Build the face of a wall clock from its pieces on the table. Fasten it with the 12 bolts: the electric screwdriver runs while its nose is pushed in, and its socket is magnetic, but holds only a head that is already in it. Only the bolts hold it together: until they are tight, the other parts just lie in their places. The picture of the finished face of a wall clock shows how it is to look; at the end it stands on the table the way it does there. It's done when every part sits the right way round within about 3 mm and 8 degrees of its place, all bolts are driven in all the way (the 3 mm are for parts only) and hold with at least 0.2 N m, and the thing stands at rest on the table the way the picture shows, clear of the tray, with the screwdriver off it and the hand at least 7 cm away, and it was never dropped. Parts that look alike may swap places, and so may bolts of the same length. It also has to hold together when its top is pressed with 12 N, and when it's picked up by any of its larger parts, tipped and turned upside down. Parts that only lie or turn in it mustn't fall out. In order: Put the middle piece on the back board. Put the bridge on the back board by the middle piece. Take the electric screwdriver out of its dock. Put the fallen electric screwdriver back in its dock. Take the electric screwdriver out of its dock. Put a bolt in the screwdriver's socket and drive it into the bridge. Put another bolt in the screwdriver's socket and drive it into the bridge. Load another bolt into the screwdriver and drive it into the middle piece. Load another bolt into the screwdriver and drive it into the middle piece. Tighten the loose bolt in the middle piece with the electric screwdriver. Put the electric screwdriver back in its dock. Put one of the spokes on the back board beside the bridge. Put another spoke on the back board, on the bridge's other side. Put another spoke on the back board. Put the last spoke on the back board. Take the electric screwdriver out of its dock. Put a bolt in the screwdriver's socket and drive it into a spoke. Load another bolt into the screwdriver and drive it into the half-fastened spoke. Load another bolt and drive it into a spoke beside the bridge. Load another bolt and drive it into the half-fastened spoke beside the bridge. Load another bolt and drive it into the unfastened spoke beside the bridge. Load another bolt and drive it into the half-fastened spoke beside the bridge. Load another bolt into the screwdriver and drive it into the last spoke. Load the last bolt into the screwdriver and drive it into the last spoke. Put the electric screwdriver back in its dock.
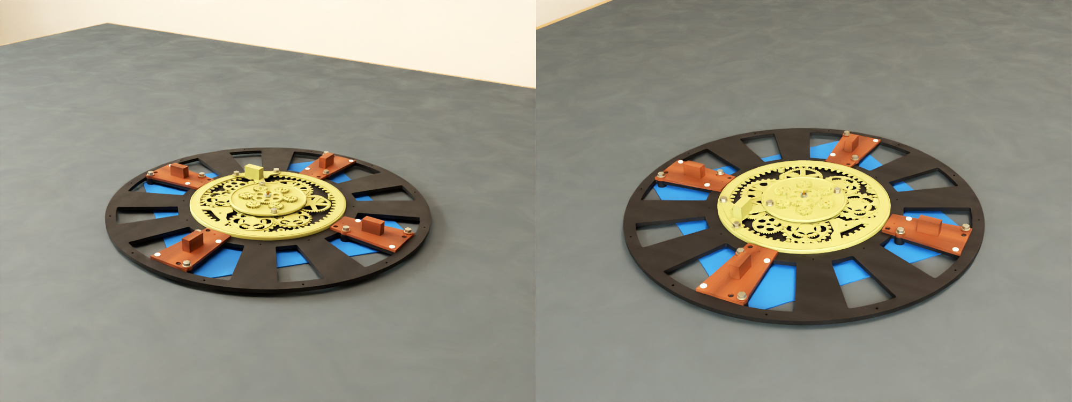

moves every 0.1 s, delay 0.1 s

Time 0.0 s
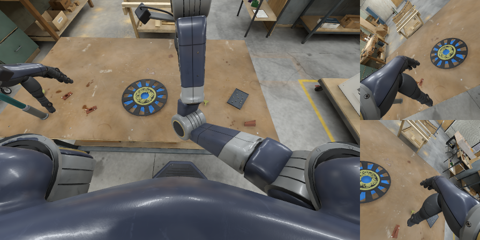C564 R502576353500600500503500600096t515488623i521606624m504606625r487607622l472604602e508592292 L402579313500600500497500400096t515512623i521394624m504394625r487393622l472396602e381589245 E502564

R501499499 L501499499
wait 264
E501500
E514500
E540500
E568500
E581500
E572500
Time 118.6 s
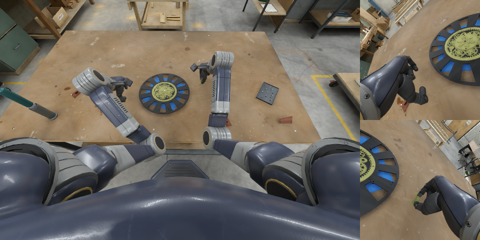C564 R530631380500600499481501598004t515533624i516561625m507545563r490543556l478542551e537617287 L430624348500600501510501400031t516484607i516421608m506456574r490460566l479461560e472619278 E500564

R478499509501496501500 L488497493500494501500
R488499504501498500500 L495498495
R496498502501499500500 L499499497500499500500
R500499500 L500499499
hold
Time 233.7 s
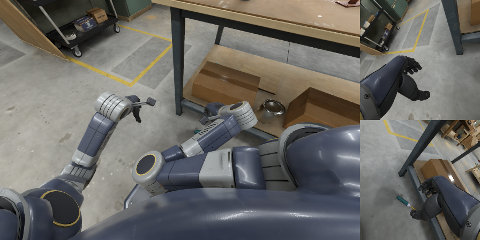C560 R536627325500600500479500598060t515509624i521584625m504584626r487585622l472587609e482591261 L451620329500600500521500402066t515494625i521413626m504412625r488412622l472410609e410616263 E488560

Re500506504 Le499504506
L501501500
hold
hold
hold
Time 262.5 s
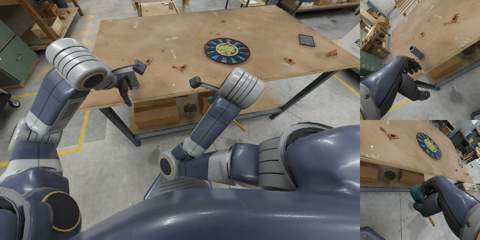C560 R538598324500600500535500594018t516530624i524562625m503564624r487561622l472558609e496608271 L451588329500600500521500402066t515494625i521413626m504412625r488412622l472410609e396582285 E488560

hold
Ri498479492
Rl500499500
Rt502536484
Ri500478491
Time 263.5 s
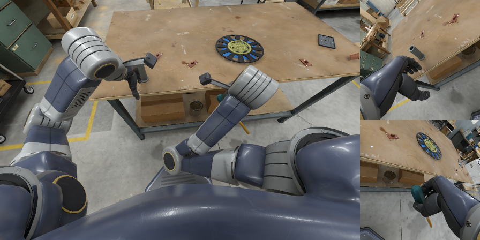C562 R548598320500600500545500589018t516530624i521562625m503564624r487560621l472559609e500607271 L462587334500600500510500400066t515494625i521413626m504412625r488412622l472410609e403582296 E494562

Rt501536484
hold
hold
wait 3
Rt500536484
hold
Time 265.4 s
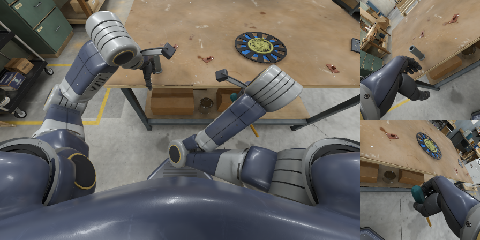C564 R556597315500600500553500585018t516530624i521561625m503563625r487560621l473558609e504607272 L472587338500600500500500400066t515494625i521413626m504412625r488412622l472410609e409581306 E500564

hold
Rt500536483m502485493
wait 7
Rt499536484
hold
hold
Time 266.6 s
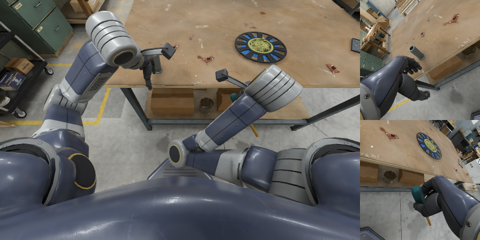C564 R556597315500600500553500585018t515529624i521561625m503564625r487560621l473558609e504607272 L472587338500600500500500400066t515494625i521413626m504412625r488412622l472410609e409581306 E500564

hold
hold
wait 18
Rr500496499
hold
hold
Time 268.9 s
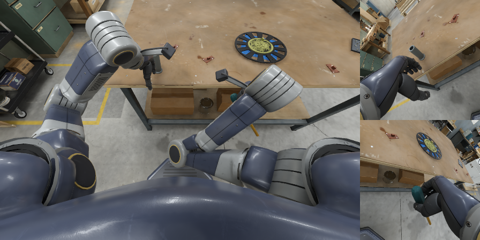C564 R556597315500600500553500585018t515529624i521561625m503564625r487561622l473558609e504607272 L472587338500600500500500400066t515494625i521413626m504412625r488412622l472410609e409581306 E500564

Rr501495498
hold
hold
hold
hold
Rr500495498
hold
hold
hold
hold
hold
hold
hold
hold
hold
hold
hold
hold
hold
hold
hold
hold
Rt501536484
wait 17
Ri499480491
hold
hold
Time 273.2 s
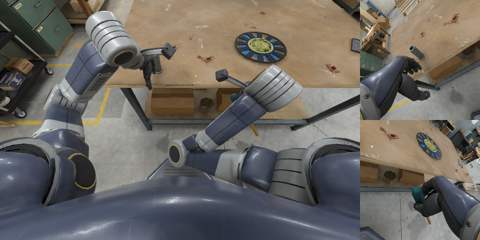C564 R556597315500600500553500585018t515529624i521560625m503564625r486561622l473558609e504607272 L472587338500600500500500400066t515494625i521413626m504412625r488412622l472410609e409581306 E500564

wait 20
Rm502484493
hold
hold
hold
Ri499481492
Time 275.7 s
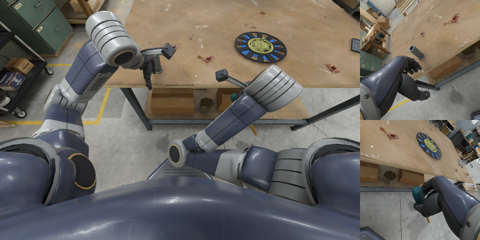C564 R556597315500600500553500585018t514529624i521560625m504564625r486560622l473558609e504607272 L472587338500600500500500400066t515494625i521413626m504412625r488412622l472410609e409581306 E500564

hold
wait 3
Rt502536484
hold
Rm501484492
hold
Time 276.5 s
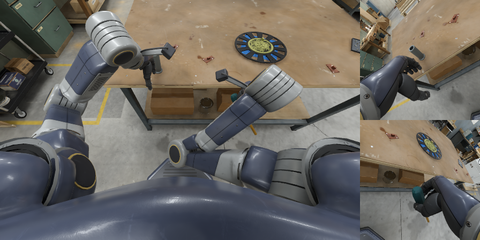C564 R556597315500600500553500585018t514529624i522560625m504564625r486560621l473558609e504607272 L472587338500600500500500400066t515494625i521413626m504412625r488412622l472410609e409581306 E500564

Rr501496499
hold
hold
hold
Rt503536484
hold
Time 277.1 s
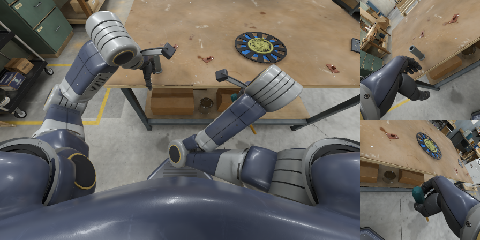C564 R556597315500600500553500585018t514529624i522560625m505564625r487560621l473558609e504607272 L472587338500600500500500400066t515494625i521413626m504412625r488412622l472410609e409581306 E500564

hold
hold
R500498500500500501500r501496499 L499499499
R500497501501499502500e494493504 L495499498e493497496
R500496504503498505500e489485507 L488500497500499500500e484494492
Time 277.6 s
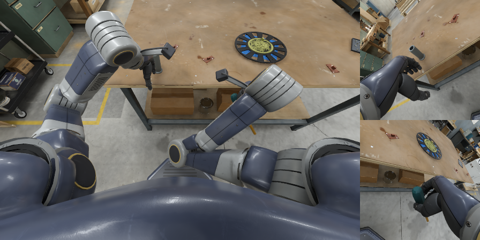C564 R556597315500600500553500585018t515529624i522560625m505564625r487560621l473558609e504606272 L472587338500600500500500400066t515494625i521413626m504412625r488412622l472410609e409581306 E500564

R500495508505496509500r501495498e485475514 L479500497500498500500e476492485
R500494511507495512500e484466521 L472500497500497500500e470490479
R500493513508495514500e485461525 L467500496500496500500e465487472
R499493513508494514500e490458526 L464500495500496500500e463485466
R500492513508494514500t503536484r501496499e494457527 L463500495500497500500e464484461
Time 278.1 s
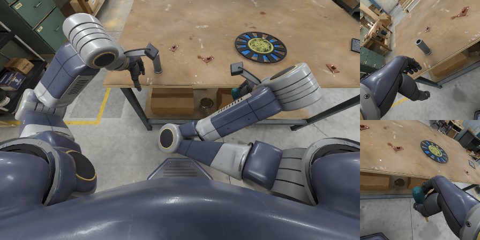C564 R555595321481598509547501588018t515529624i522560625m505564625r487559621l473558609e496592281 L460587337500600500504500400066t515494625i521413626m504412625r488412622l472410609e395576296 E500564

R500493512508495514500e499457527 L463500495500497500500e468484458
R500493513508495514500e504457526 L463500494500496500500e475492459
R500493513508494514500e508458526 L463499494500496500500
R500493513508494514500e513459525 L463499495500496500500
R500494513508495514500e516461523 L463500496500496500500
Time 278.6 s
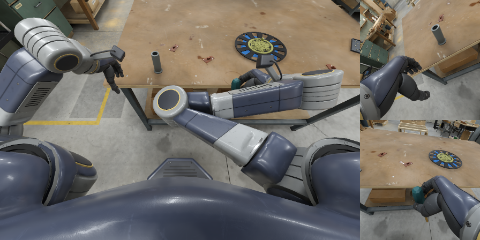C564 R553591329454587520537498593018t515529624i522560625m505564625r487559622l473558609e497568296 L439588335500600500511500401066t515494625i521413626m504412625r488412622l472410609e380572275 E500564

R500494514508495514500e519462521 L463500495500496501500e493509468
R500494514508495514500e522465519 L465500495500496501500
R500494512508495513500e524467517 L469500495500497500500
R500496510506496511500e521475513 L476501496500498500500
R500496507504497508500e516482507 L485500497e498505491
